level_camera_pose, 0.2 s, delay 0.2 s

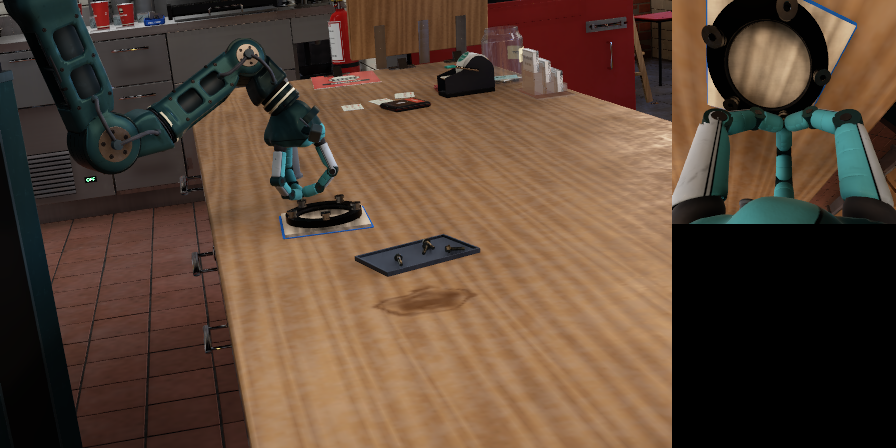R -101 401 1635, -1 100 -2, -100 -1 9, 4, tips 0 -10 134, 9 5 136, -9 5 136. Base. Camera 1194, -3 27 96, 99 11 0
R475600659499600498400499509004t500500500i500500500m500500500 B500500500

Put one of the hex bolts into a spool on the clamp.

R475601659499600498400499509014t500494500i504503500m496502500
